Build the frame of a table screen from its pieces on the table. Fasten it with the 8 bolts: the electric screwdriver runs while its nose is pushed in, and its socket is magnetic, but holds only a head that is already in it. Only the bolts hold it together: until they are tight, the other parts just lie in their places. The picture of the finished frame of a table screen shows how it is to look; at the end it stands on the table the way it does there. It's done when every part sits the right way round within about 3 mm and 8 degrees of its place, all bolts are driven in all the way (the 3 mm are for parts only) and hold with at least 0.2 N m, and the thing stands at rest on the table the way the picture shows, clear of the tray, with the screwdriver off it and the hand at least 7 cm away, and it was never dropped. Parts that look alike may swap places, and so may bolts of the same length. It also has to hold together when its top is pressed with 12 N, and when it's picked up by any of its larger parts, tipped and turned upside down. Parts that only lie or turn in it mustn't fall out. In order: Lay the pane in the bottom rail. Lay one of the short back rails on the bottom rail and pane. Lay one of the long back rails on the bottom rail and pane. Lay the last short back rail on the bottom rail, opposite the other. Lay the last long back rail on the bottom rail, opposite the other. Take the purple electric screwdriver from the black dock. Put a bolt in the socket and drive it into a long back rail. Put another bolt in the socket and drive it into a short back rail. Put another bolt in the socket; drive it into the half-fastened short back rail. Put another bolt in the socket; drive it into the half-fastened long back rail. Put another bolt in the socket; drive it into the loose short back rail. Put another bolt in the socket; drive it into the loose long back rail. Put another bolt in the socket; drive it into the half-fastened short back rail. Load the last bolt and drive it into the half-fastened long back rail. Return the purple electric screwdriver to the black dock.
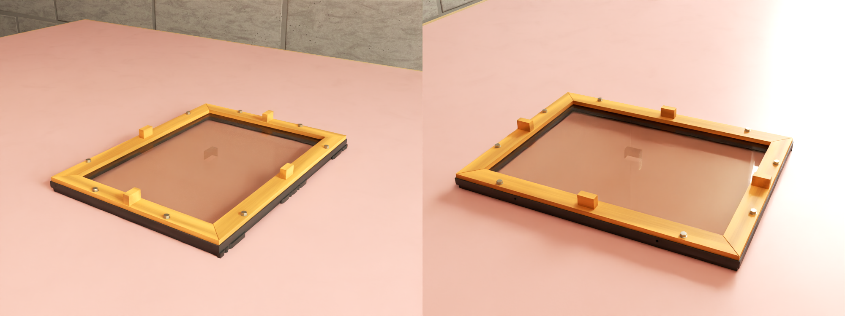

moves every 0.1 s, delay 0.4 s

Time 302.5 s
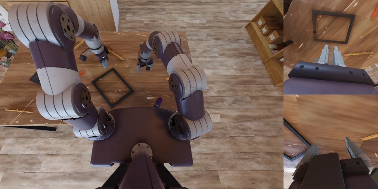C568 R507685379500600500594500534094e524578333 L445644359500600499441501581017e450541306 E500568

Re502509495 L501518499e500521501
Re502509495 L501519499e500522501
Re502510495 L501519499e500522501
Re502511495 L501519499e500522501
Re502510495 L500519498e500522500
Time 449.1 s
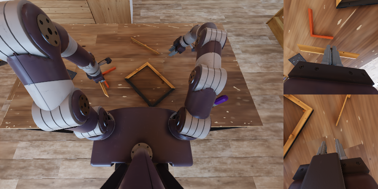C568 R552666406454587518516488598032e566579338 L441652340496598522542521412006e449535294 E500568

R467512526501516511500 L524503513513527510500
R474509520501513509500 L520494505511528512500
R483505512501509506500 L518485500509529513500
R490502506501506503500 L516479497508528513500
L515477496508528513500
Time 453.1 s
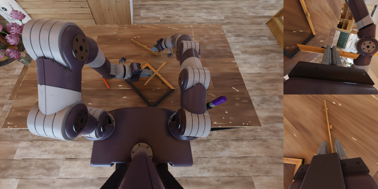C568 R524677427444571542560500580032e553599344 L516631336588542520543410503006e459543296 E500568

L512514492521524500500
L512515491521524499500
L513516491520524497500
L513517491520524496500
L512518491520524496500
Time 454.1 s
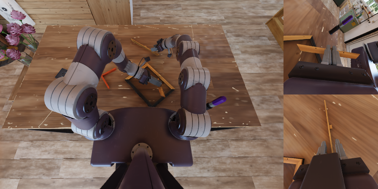C568 R524678427444571542560500580032e553599344 L530648327586542471499446416006e469561314 E500568

L509523491516525491500
L509524491514524491500
L508525492512521492500
L507524495510517493500
L504521497507511495500
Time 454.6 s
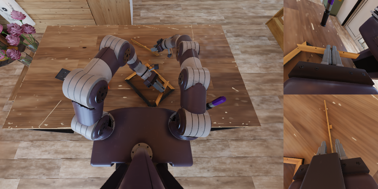C568 R524678427444571542560500580032e553599344 L536662323572544447452477415006e478575322 E500568

L502516498504506497500
L500510499502502499500
L499505499
hold
L499500499
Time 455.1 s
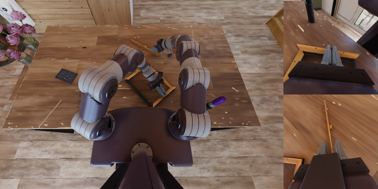C568 R524678427444571542560500580032e553599344 L540674321559547434426499433006e486589325 E500568

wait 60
L500499498
L501501497
L502503495
L504506492
L506508491
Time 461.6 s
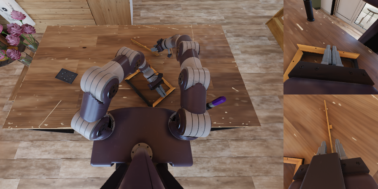C568 R524678427444571542560500580032e553599344 L540677321559547434425500433006e487592326 E500568

L505507493501500499500
L502505496
L499503498
L499502500
L499501501
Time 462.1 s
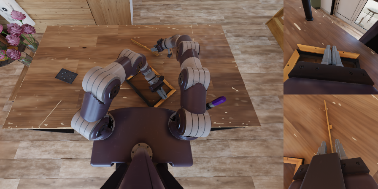C568 R524678427444571542560500580032e553599344 L542680317558547434425500434006e489594325 E500568

L499501500
L499502499
L499502499
L499502499
hold
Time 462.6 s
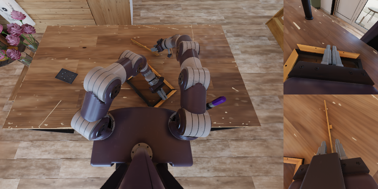C568 R524678427444571542560500580032e553599344 L542682317559547434425501434006e489595325 E500568

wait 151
L499501499
L499499499
L498497499
L498494500500501500500
L496493503
L495495506
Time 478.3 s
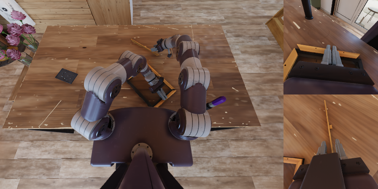C568 R524678427444571542560500580032e553599344 L542682317559547434425501434006e490596325 E500568

L494497506500501499500
L495499504
hold
hold
hold
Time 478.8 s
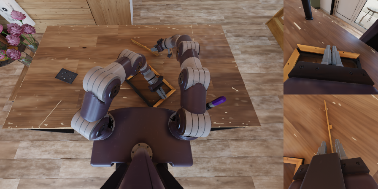C568 R524678427444571542560500580032e553599344 L541680319558547434425501434006e488595326 E500568

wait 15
L499500500
L499501500499499500500
L499503500
hold
L499501500
hold
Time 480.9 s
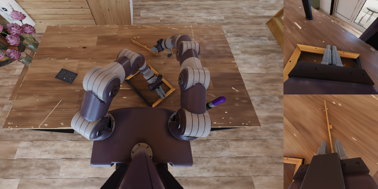C568 R524678427444571542560500580032e553599344 L540680320558547433424501435006e488595326 E500568

L499501500
L499501500
L499502499
hold
L499501499
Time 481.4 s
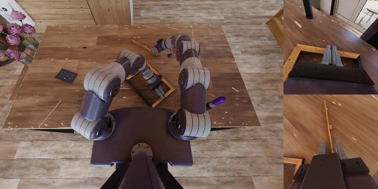C568 R524678427444571542560500580032e553599344 L540682320559546433425501434006e487597327 E500568

hold
hold
hold
hold
hold
hold
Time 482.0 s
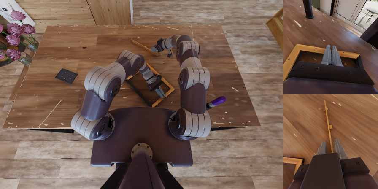C568 R524678427444571542560500580032e553599344 L540682321559546433425501434006e487598327 E500568

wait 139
R498502500
R496505502
R493509503
R491512504
R491512505501500500500
R492511505
R494508504
R495506502
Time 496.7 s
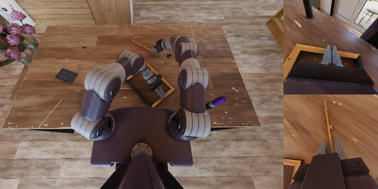C568 R522681428444571542560500580032e552603345 L540682321559546433425501434006e487598327 E500568

R496504501
R497502501
hold
hold
hold
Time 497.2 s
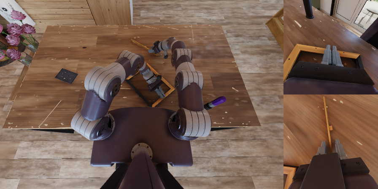C568 R519686431444571542560500580032e550612345 L540682321559546433425501434006e487598327 E500568

hold
R500499499500500500468
hold
hold
hold
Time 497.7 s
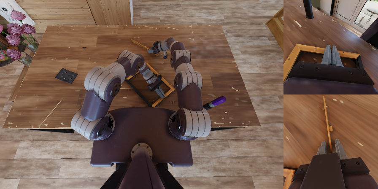C568 R518687432444571543560500580032e550614346 L540682321559546433425501434006e487598327 E500568

hold
hold
hold
hold
hold
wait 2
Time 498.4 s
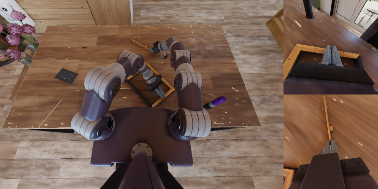C568 R518687432444571543560500580004e550614345 L540682321559546433425501434006e487598327 E500568

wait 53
R499497498
R499494498
R500488498
R502482496499500499500 L500500499
R504476493499499497500 L500500499501500500517
R507471488498498494500
R512466483496498490500
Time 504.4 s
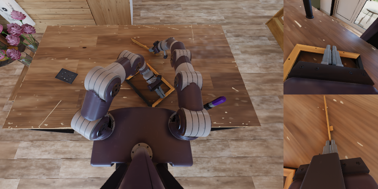C568 R518686432444571543560500580004e550612345 L540682321559546433425501434006e487598327 E500568

R517463478495498487500 L499498499
R520462475495497485500
R521463473494496484500 L499497500
R521463472495495483500 L497494502
R521463472495494483500 L494490504499499501500
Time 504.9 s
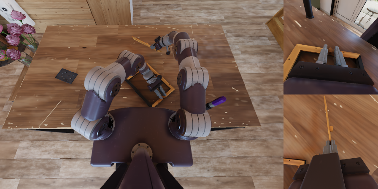C568 R522673427449576540559497581004e550594344 L540683321559546433425501434023e487598327 E500568

R516470477496495486500 L494490504
R508485488e498483495 L497494502
R501496496
hold
Re500498503
